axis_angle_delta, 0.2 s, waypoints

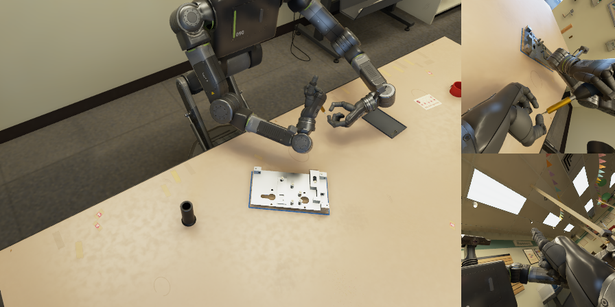R 370 37 254, -92 21 33, 38 68 63, 0, tips 67 94 79, 21 34 70, 5 29 65, -11 25 61, -27 39 74. L 425 133 89, -78 -61 -11, -59 66 47, 5, tips 18 -32 107, 18 -62 108, 6 -43 74, -10 -40 66, -21 -39 60. Base. Camera 1072 -720 1057, -54 35 -77, 54 84 0

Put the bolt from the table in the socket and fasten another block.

right position: 0.0 0.0 0.1; rotation: 0.34 -0.94 0.00 0.3; thumb: -0.2 0.1 0.1; index: 0.0 0.1 -0.4; middle: 0.0 0.3 -0.6; ring: 0.0 0.2 -0.5; little: 0.0 0.0 -0.3
left position: 0.2 0.1 0.0; rotation: 0.62 -0.39 -0.68 0.1; gripper: 0.5; thumb: 0.0 0.1 0.0; index: 0.0 0.0 0.0; middle: 0.0 0.0 0.0; ring: 0.0 0.0 0.0; little: 0.0 0.0 0.0
base: 0.0 0.0 0.0
